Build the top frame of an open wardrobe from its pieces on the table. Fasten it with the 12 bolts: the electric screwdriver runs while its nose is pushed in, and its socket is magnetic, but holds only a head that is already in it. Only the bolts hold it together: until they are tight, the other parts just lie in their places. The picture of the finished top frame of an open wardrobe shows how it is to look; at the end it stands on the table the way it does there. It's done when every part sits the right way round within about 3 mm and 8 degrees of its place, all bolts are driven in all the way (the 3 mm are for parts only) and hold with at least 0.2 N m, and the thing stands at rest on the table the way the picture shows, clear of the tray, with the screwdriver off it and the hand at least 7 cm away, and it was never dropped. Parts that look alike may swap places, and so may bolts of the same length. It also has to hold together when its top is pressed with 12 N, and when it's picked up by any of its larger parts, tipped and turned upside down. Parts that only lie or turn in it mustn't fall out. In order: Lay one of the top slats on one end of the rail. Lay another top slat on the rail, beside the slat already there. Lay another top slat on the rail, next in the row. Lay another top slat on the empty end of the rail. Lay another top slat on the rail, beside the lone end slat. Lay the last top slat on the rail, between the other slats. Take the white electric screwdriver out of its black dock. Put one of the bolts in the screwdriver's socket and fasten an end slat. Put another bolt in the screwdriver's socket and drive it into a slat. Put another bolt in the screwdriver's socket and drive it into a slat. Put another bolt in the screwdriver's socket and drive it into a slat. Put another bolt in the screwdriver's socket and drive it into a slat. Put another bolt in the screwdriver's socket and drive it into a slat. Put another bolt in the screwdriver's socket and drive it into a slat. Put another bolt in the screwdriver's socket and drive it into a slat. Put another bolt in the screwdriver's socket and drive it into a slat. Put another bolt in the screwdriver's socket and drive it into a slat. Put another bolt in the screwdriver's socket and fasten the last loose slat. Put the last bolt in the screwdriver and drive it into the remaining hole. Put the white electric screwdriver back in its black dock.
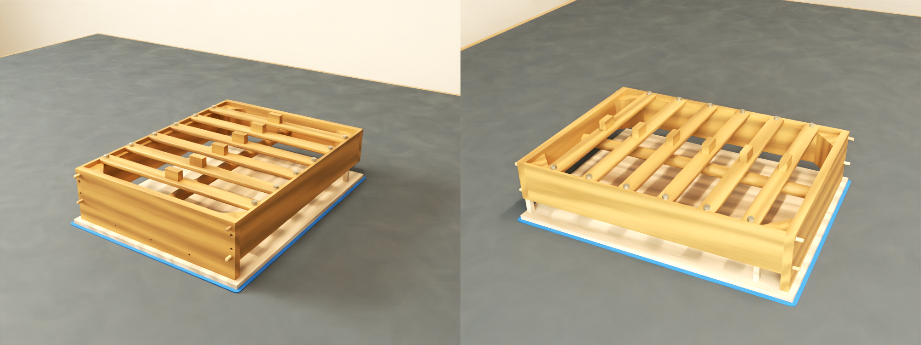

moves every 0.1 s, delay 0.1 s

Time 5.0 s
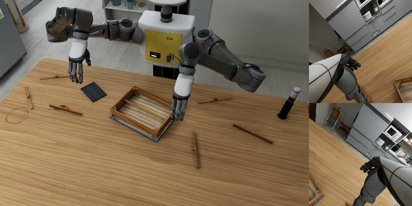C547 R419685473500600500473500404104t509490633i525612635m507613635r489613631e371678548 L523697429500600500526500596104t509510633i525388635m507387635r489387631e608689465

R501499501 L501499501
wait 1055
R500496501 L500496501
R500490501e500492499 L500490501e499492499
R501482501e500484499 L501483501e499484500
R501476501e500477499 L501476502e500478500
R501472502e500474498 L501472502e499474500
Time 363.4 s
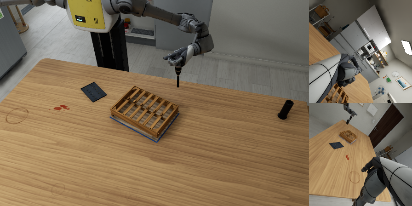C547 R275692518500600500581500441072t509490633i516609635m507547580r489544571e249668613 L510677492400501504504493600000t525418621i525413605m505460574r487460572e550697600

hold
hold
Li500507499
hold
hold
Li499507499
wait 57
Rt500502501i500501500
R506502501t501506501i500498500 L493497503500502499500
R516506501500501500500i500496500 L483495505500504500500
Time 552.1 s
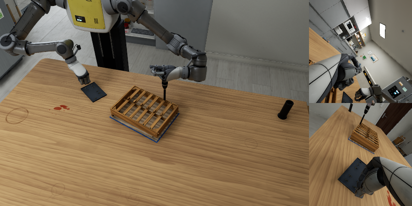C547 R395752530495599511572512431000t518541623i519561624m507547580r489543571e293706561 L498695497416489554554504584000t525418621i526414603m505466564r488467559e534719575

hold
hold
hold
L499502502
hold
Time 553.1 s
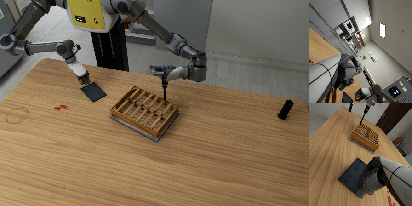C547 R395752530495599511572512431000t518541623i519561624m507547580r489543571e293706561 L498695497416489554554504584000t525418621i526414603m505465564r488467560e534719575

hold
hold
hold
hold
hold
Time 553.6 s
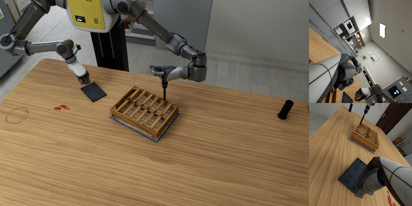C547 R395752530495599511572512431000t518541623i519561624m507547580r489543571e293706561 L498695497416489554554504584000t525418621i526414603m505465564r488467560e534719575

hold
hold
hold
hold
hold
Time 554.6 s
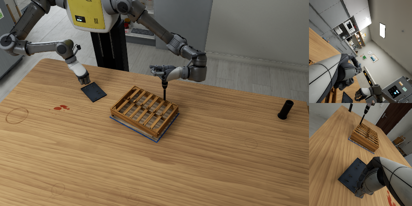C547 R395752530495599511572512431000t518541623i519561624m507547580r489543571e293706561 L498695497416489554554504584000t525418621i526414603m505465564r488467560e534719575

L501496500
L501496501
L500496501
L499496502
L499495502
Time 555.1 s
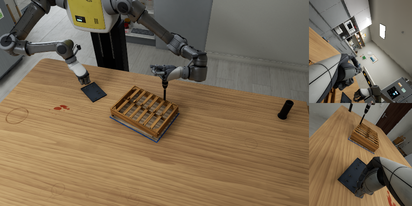C547 R395752530495599511572512431000t518541623i519561624m507547580r489543571e293706561 L498694497417487554554503584000t525418621i526414603m505466564r488467560e534719575

L499494502
L499493502
L499495502
hold
hold
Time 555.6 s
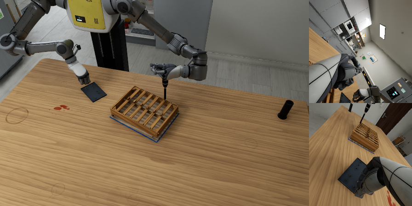C547 R395752530495599511572512431000t518541623i519561624m507547580r489543571e293706561 L498692497417486554554503584000t525418621i526414603m505466564r488467559e534718575

L499498501
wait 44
R500505501
R500512502
R500518503e502509505
R499520503500501500500
R500516502
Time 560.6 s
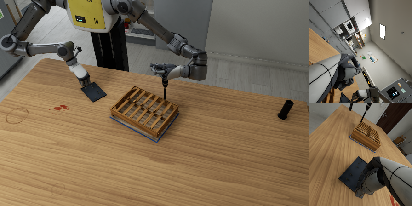C547 R395756530494599512572512431000t518541623i519561624m507547580r489543571e293708562 L498692497417486554554503584000t525418621i526414603m505466564r488467559e534718575

R500513502
R500509501
R499508501
R499505501
hold
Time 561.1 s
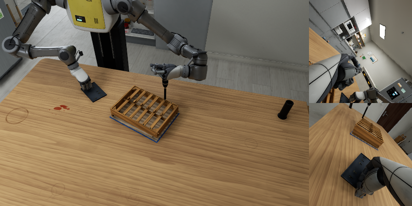C547 R395763530494599512571512431000t518541623i519561624m507547580r489543571e294712564 L498692497417486553554503584000t525418621i526414603m505466564r488467559e534718575

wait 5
Ri500499500
hold
hold
R500500501
R500501501
Rt500503500i500497500
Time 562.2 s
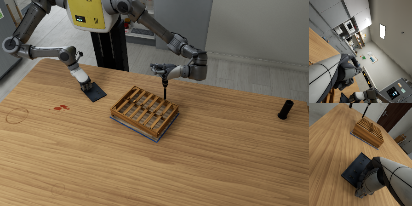C547 R396764530495599512571512431000t518541623i519559624m507547580r489543571e294712565 L498692497417486554554503584000t525418621i526414603m505466564r488467559e534718575

R499501502t500501499i500499500
Rt500504498i500497499m500500499r500500499
Rt501507498i501495498m500500496r500500497
Rt501506498r500500497
Rm500500496r500500497
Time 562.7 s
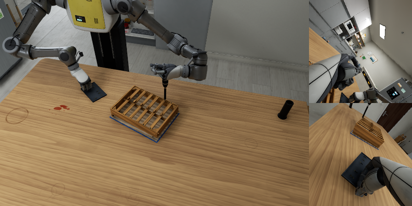C547 R396764530495599512571512431000t519544622i520556623m507547577r489543569e294713565 L498692497417486554554503584000t525418621i526414603m505466564r488467559e534718575

Rt500505498m500500497r500500497
Rt500505498m500500497r500500497e502507503
Rt500505498m500500497r500500497
Rt500505498m500500497r500501497
Rt500505498m500500497r500501497
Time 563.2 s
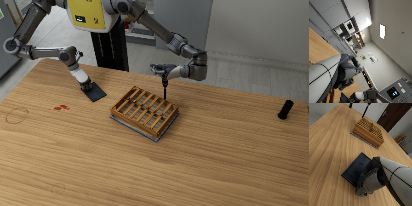C547 R395764530495599512571512431000t519544622i520556623m507547572r489543565e294715566 L498692497417486554554503584000t525418621i526414603m505466564r488467559e534718575

Rt500505498m500500497r500501497
Rt500505498m500501497r500501498
Rt500505498
Rt500505498r500502499
Rt500505498
Rt500505498
Rt500505498
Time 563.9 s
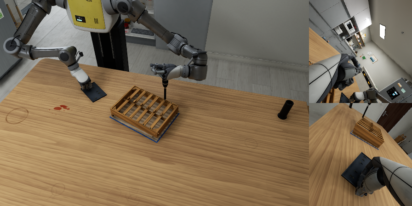C547 R396764530495599512571512431000t519544622i520556623m507548568r489547560e294715566 L498692497417486554554503584000t525418621i526414603m505466564r488467559e534718575

Rt500505498
Rt500505498 L499497502
R499493500 L498491502
R500484499 L495484502
R503474493499497500500 L485481505499501499500
R507469485500494500500 L472482508499503500500e501499500
R511466477500492500500 L460484510500505500500
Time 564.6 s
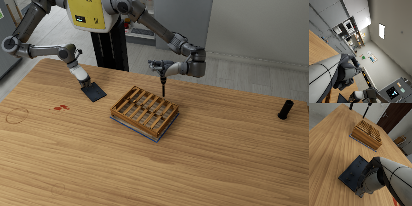C547 R396757528494599511573512432000t519544622i520556623m507548568r489547560e294711563 L494687498417487554555503584000t525418621i526414603m505466564r488467559e535717575

R513465473500491500500 L453485512500506500500
R512471478495497504500 L449484513500506500500
R509480486490506508500 L448484514499506500500
R506487493486513512500 L449484515499506500500
R506489495483516515500 L449485514500506500500
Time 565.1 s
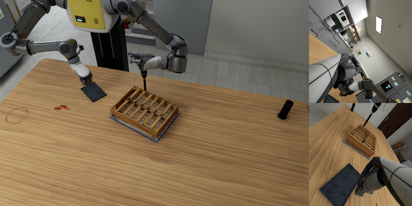C547 R402744517486599503573512433000t519544622i520556623m507548568r489547560e302698551 L470679504424487564564504577000t525418621i526414603m505466564r488467559e533719574

R507490496481515517500 L449485513500505500500
R507492496481511518500 L449486513500505499500e492499484
R507492496481508520500 L448486513500505499500
R506492496481506522500e549475481 L448486513499506500500
R506493497482505523500 L448486513499506500500
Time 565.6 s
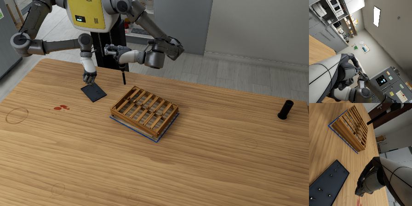C547 R404739513455587479554508416000t519545622i520556623m507548568r489547560e321694543 L445672510432486572572504569000t525418621i526414603m505465564r488467559e528720566

R506494496482504523500e550478488 L448486513500505500500
R506495497481497520500 L447486514500505499500
R504494499481489517500 L447485514500505499500e483495470
R501495500482484516500 L447484514499505500500i499507499
R501495499483483516500 L447485514499505500500
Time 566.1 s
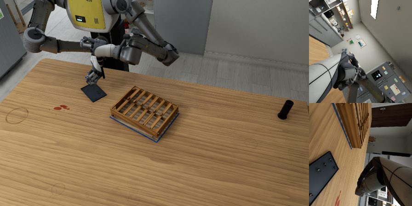C547 R406735510432556452558499418000t519545622i520556623m507548568r489547560e342683537 L419666517441486579580504560000t525418621i526414603m505465564r488467559e519720552

R501495498483483516500e516478497 L452487513500505499500
R501494499484483515500 L458489511500504499500
R501489499488487511500 L471497508500502500500
R500483499493493506500 L483506505
R500479500 L492508503
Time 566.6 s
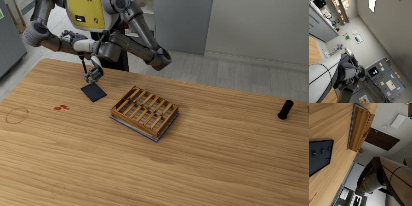C547 R407730508440523423578497438000t519545622i520556623m507548568r489547560e349672535 L399662522448485584584505553000t525418621i526414603m505465564r488467559e508718539

R500479501e498484498 L497503502499499499500
R500485501 Le501498498
R499493501
hold
hold
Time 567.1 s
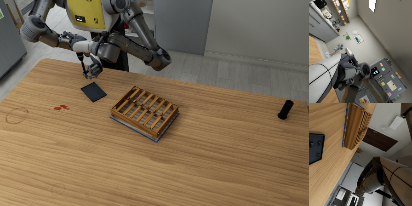C547 R407723507440522423579497438000t519545622i520556623m507548568r489547560e348665535 L398663522447485583584505554000t525418621i526414603m505465564r488467559e507718539

hold
hold
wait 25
R500497501500500499500
R501494501502501497500
R501492502502501496500
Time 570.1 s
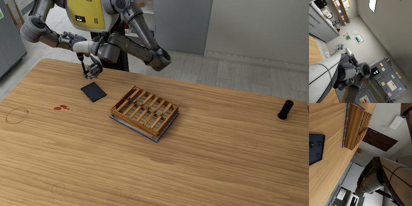C547 R407723507440522423578496438000t519545622i520556623m507548568r489547560e348665535 L398664522447485583584504554000t525418621i526414603m505465564r488467559e507719539

R500493502
R500495501500500499500
R499496501
R499497501
R500497501
